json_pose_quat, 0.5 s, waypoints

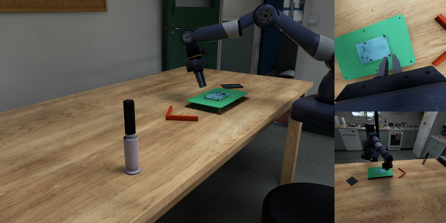R 477 393 99, -34 -11 -93, -30 95 0, 14. Base. Camera -502 1269 417, 78 -54 -33, -57 -82 -1
{"arm": {"position": [0.477, 0.393, 0.099], "rotation": [0.181, 0.150, -0.972, 0.029], "gripper": 0.014}, "base": [0.000, 0.000, 0.000]}

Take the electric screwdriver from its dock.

{"base": [-0.040, 0.132, -0.001]}
